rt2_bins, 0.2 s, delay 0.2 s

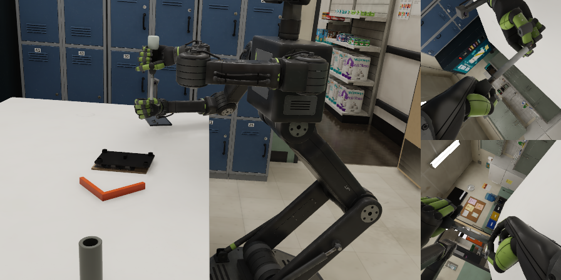R 439 -153 163, -28 92 28, 96 29 0, 0, tips 18 40 106, 19 53 108, 6 45 62, -10 43 55, -22 42 50. L 500 -136 302, 92 38 -5, -37 91 17, 0, tips 35 -65 102, 20 -37 69, 6 -36 69, -9 -31 66, -21 -29 65. Base. Camera 553 1269 507, -22 -92 -31, -98 21 7

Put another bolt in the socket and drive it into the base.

0 128 128 123 128 128 128 255 128 127 129 128 129 129 128 127 129 128 127 129 128 127 129 128 128 128 128 128 128 255 128 128 128 128 128 128 128 128 128 128 128 128 128 128 128 128 128 128
